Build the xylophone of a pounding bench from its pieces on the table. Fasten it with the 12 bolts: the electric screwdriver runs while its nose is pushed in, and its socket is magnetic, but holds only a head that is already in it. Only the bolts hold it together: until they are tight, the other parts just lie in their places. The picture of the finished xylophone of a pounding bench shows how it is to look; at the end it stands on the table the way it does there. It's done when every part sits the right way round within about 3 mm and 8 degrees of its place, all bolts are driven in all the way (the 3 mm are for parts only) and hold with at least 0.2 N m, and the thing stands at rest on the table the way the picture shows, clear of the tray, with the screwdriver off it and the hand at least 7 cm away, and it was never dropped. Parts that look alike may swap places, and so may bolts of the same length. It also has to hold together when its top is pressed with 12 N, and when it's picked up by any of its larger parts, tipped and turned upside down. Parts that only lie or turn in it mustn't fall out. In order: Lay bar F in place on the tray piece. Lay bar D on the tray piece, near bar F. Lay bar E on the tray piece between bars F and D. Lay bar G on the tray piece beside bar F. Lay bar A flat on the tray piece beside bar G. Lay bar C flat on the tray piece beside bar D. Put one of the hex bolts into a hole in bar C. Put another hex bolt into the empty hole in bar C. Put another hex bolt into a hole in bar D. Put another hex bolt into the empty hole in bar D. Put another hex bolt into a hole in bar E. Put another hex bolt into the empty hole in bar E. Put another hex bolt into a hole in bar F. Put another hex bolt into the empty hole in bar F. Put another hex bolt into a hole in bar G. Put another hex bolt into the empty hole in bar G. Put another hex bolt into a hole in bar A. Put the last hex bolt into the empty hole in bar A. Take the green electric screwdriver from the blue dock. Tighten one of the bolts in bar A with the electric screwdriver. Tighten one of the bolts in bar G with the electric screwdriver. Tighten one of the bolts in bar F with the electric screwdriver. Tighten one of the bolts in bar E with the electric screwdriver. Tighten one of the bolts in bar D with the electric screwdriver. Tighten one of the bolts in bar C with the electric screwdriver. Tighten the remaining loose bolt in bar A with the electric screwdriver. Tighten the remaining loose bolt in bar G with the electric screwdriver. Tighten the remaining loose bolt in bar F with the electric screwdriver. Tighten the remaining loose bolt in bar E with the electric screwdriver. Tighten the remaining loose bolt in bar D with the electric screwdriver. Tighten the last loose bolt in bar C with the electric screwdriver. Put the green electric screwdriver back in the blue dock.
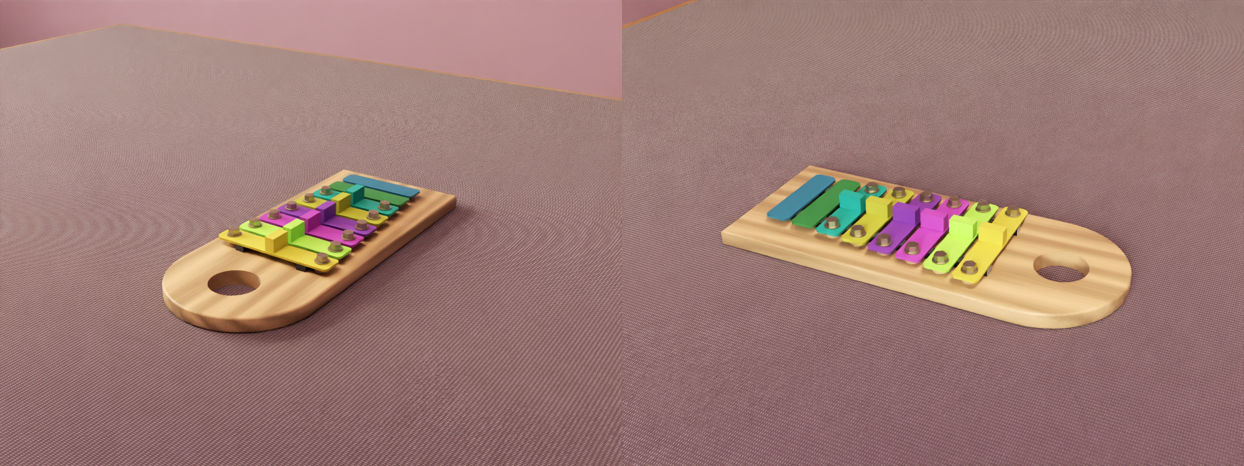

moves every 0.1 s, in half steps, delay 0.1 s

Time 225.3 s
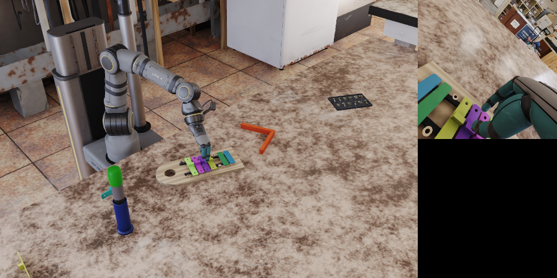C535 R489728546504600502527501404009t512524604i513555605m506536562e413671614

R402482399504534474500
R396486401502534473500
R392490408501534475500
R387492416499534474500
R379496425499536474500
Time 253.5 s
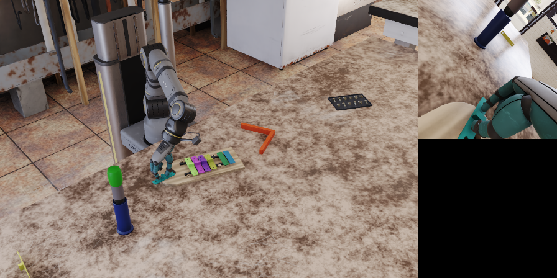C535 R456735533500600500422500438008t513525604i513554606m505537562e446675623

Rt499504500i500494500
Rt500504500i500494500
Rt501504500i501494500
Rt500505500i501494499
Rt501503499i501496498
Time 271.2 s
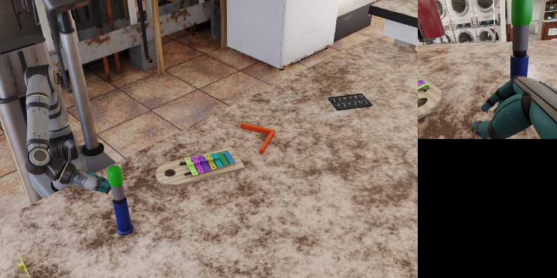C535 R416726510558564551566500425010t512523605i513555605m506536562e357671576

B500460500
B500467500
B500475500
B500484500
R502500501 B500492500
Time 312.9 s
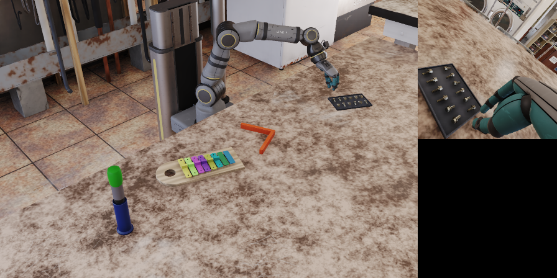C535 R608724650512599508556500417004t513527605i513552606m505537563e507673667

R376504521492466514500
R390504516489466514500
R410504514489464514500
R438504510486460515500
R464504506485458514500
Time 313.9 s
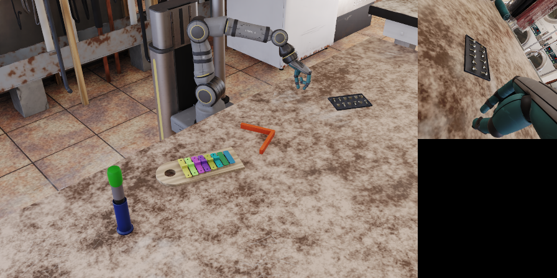C535 R585725654495599490590500457004t513527605i513552606m505537563e484672678

R508506498480454507500
R524506496480456507500
R542506492481458505500
R570504488482462503500
R595504485483464501500
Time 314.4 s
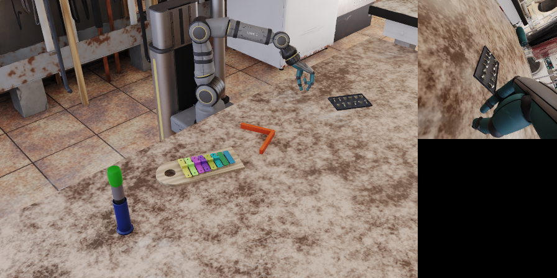C535 R589727653496597475599501487004t513527605i513552606m505537563e486672675

R616504481484466500500
R627504478485466498500
R623504478486468496500
R611504478486472496500
R588502481490478497500
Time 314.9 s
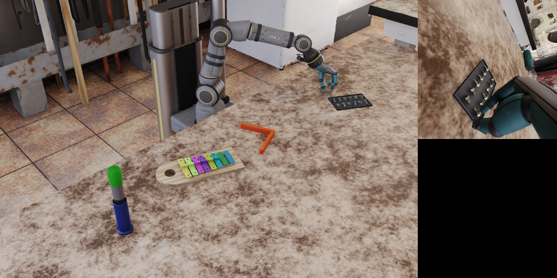C535 R612727649503593464599501511004t513527605i513552606m505537563e506672668

R565500485492484498500
R538500490
hold
R507500497499498497500
hold
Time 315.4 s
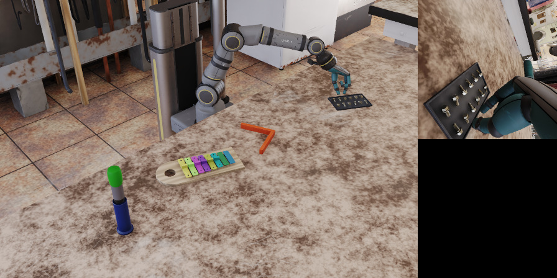C535 R623728647507592460598501520004t513527605i513552606m505537563e517676664

hold
hold
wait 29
R501504498495500501500
R501508498486500501500
R505516499475498499500
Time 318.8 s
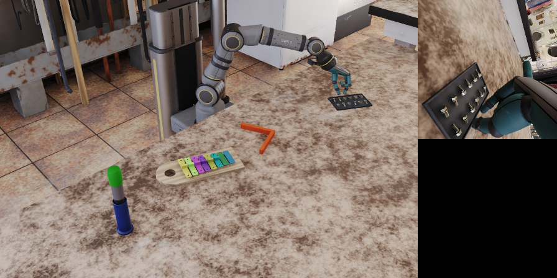C535 R623728647508591459598501520004t513527605i513552606m505537563e517676664

R505524499466498498500
R507528500459498499500
R507530500456498499500
R507530500458496500500
R507530500461496500500
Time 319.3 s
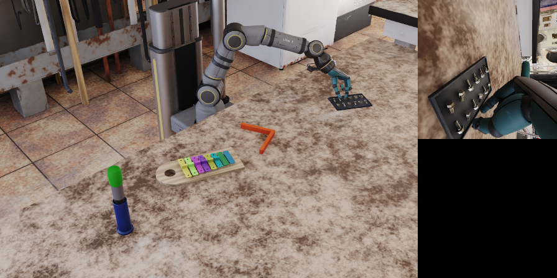C535 R625732646509580440598505521004t513527605i513552606m505537563e519676667

R505528499472496500500
R503528499482498499500
R501522498
R498514499
R499506497
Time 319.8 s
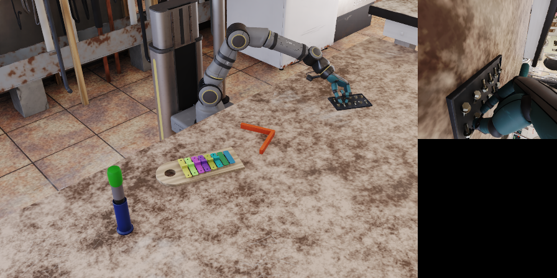C535 R626738646510567426597509521004t513527605i513552606m505537563e522677670

R499502497
hold
hold
hold
hold
hold
Ri499500500
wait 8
Ri500500499
hold
hold
hold
hold
Ri500500501
hold
hold
hold
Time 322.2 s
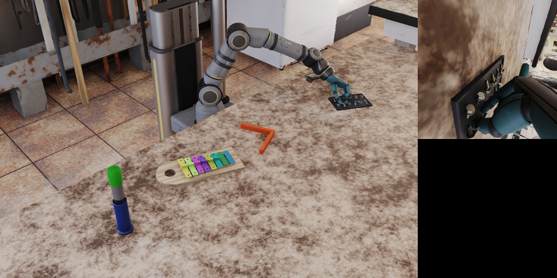C535 R626739646510567426597509521004t513527605i513551605m505537563e522678670

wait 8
R499500497501500494500
R499498497505500484500i499501500
R498498496505500484500
R498498499504500489500
R499500495i500500499
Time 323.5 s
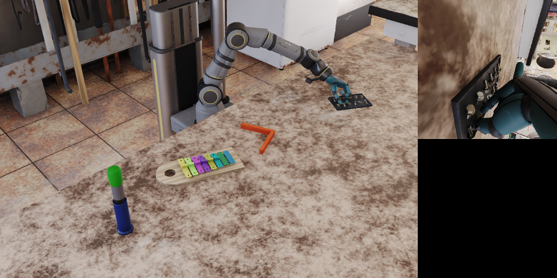C535 R626739645515567427598501521004t513527605i513552606m505537563e520677670

R501500491i500499500
R502500489
R502500492
R505498496500508500500t499500499
R507496500500518500500
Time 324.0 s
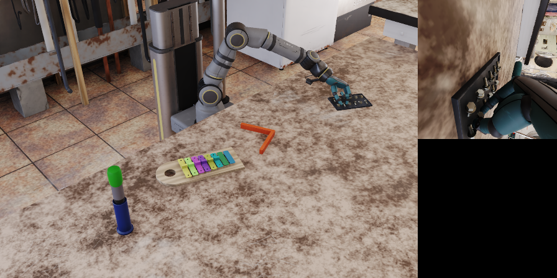C535 R626739644515567428598500520004t513527605i513551606m505537563e521677670

R508496502500520500500
hold
R501500498
R498500499
hold
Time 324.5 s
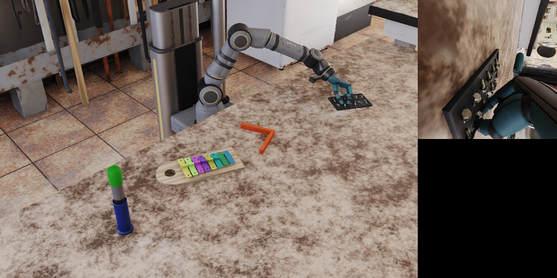C535 R627738644508567427599501512004t512527604i513551606m505537563e523678671

hold
R498500499
hold
hold
hold
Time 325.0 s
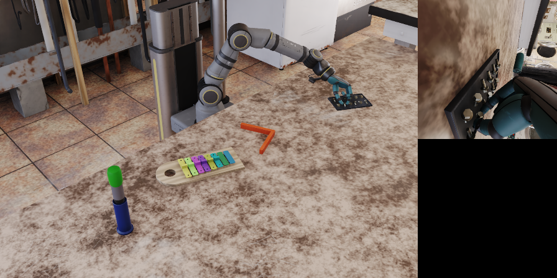C535 R627739645508567426599501512004t512527604i513551606m505537563e523678671

hold
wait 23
R499498497499500497500
R499498497500500484500
R498500499503500472500
R497500501505500473500
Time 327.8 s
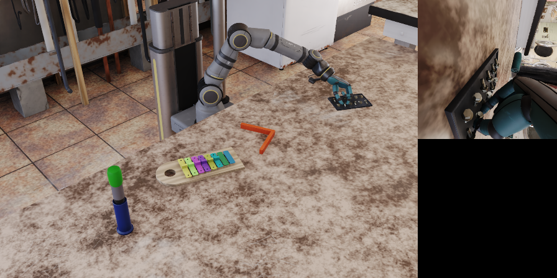C535 R627738644511567426599496512004t512527604i513551606m505537563e523678671

hold
hold
Rt501499501
hold
Rt501501501i501497500
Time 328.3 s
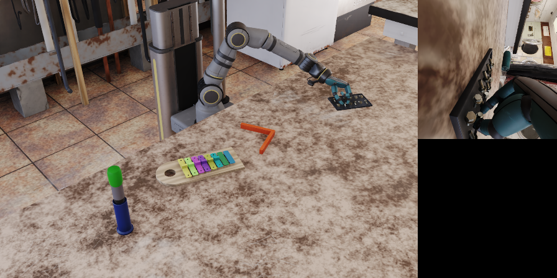C535 R627739645518567428598486511004t512528604i513551606m505537563e521677672

Rt501505500i501494500
Rt501506500
Rt501503499i500498499
Rt501502499i500498499m500500499
Rm500500498
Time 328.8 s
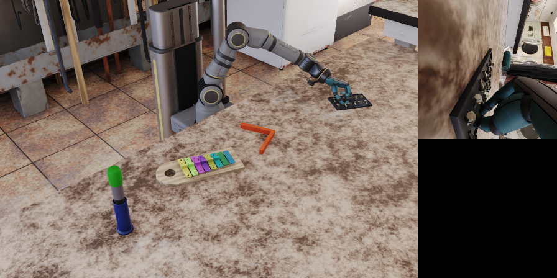C535 R627739645518567428598486511000t512530605i513548606m505537563e521677672

hold
hold
hold
Rm500500499
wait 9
R499496497
R499494497505498503500
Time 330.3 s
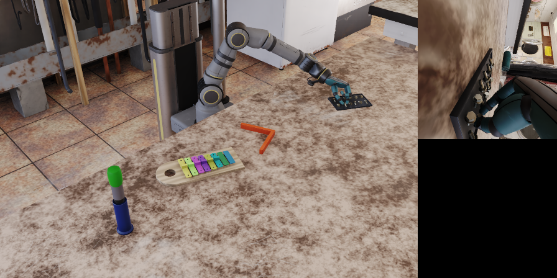C535 R627739645518567428598486511000t512530605i513548606m505537560e521677672

R500490496515498509500
R500488493527496514500
R501486491534496518500
R502486492540494519500
R502486492543494518500
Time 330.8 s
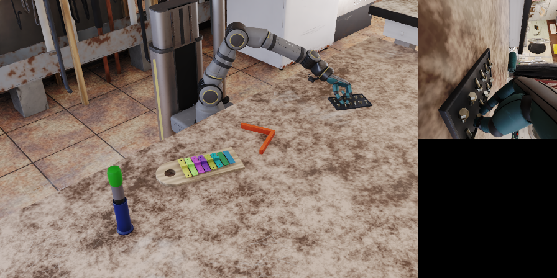C535 R627738644514576436599491511000t512530605i513548606m505537560e520677669

R503488495545496518500
R501490494546496513500t500502499
R501492494548498510500
R501492494549498508500
R501494494548498505500
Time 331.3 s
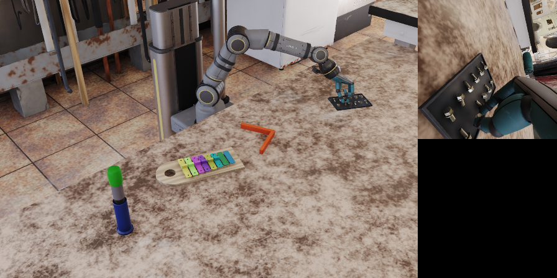C535 R627736644505594465599499512000t512530604i513548606m505537560e522679660

R500494493548498505500
R500494493546500504500
R501494491545500503500
R500498493536500503500
R500502493524500503500
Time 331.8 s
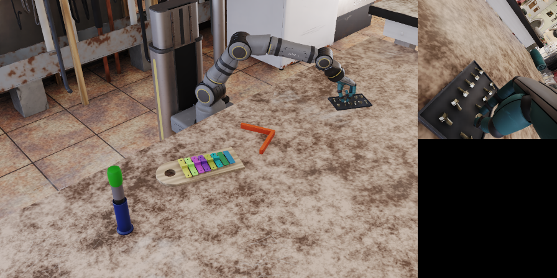C535 R627735644502600494599499513000t512530604i513548606m505537560e524681654

R500506493
R500506496
R500504496
hold
hold
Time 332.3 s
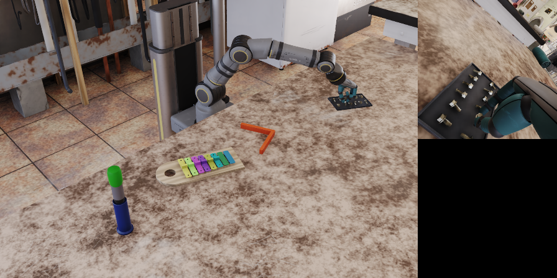C535 R627736643501600504599499513000t512530604i513548606m505537560e525683651

hold
hold
hold
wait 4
R499504497
hold
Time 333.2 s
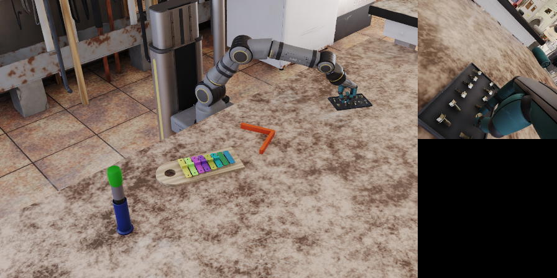C535 R628736643501600504599498513000t513530604i513548606m505537560e525683650

R498506496
hold
hold
R499504497
hold
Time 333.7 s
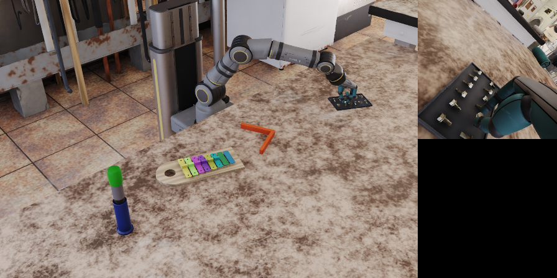C535 R627736643501600505599498513000t513530604i513548606m505537560e525683650

hold
hold
hold
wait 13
R498502499
R498500499
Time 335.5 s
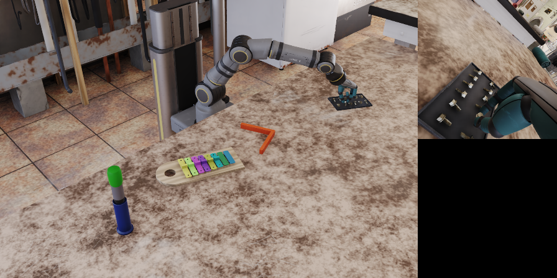C535 R627736643501600505599498513000t513530604i513548606m505537560e525683650

R497492498
R495484497
R489472491500502500500
R479462488500504500500
R467454480500508500500
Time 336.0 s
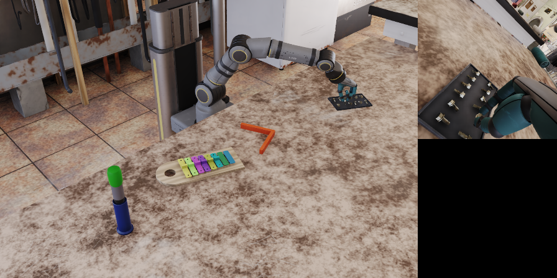C535 R626732642501600504599499512000t512530604i513548606m505537560e523682651

R455454473500510500500
R443458466500512500500
R435466461500514500500
R428476457500516500500
R424484455500516500500
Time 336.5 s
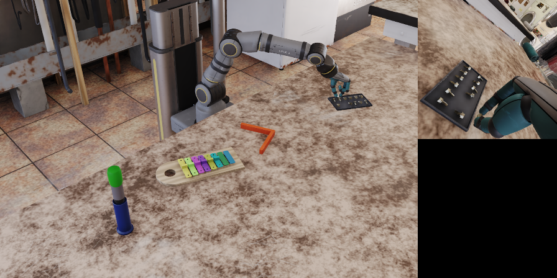C535 R615725636502600504600498503000t512530604i513548606m505537560e514676655

R421492453502518501500
R419496452500518500500
R417498452499518502500
R415498451499518502500
R415498451501516503500
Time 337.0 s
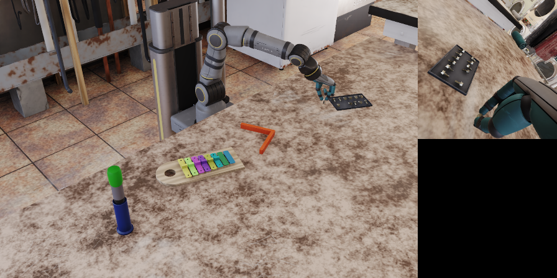C535 R599723627503600504600498491000t512530604i513548606m505537560e503672663

R415498451502518501500
R417500452500518500500
R417500455500518500500
R417500455499518502500
R418500453501518503500
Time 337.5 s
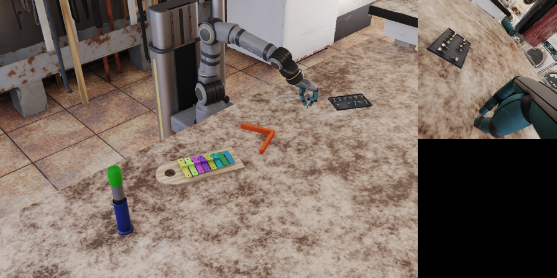C535 R582723617503600504598498478000t512530604i513548606m505537560e496671670

R418500453502516501500
R418500453500516500500
R418500453500518500500
R418502453499518502500
R417502452499518502500
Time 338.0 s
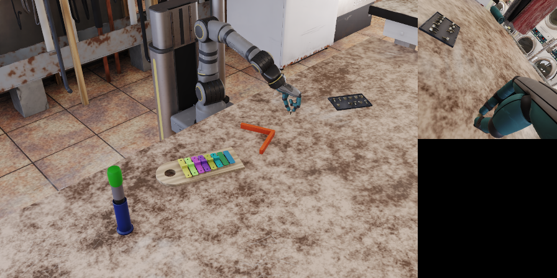C535 R565724608504600503594498466000t512530604i513548606m505537560e492671676

R418500453502518501500
R418500453502518501500
R419500452502518501500
R418500451499518502500
R418500453499518502500
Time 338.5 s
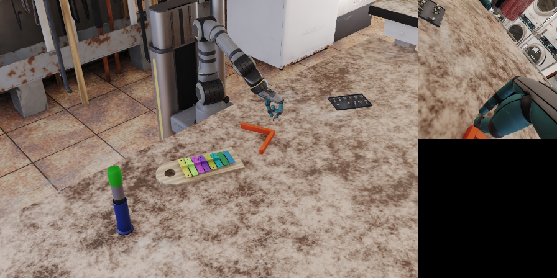C535 R548724598504600503589498455000t512530604i513548606m505537560e491672677

R418500453500518500500
R418500453500518500500
R418502451500518500500
R418502451499518502500
R418500451499518502500
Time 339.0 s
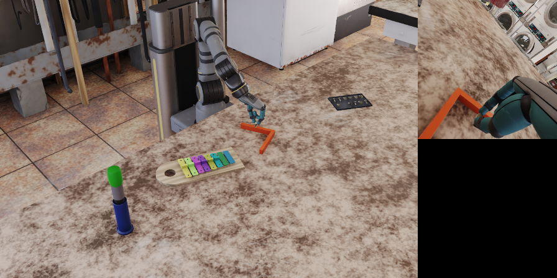C535 R532724589504600503583498444000t512530604i513548606m505537560e491671676

R419500452500516500500
R418500453500518500500
R418500453500518500500
R418500453500518500500
R418500453499518502500
